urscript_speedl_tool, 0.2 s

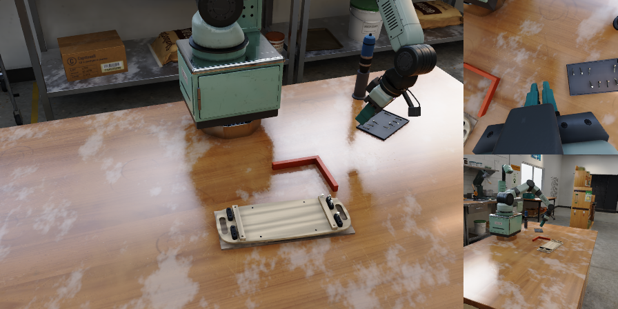R 362 682 1100, -33 90 29, 67 1 74, 11. Camera 1541, 0 59 81, 100 0 0

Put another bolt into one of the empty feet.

speedl(in_tool([-0.001, 0.196, 0.065, 0.05, 0.69, -0.06]), a=5)
rq_move(225)
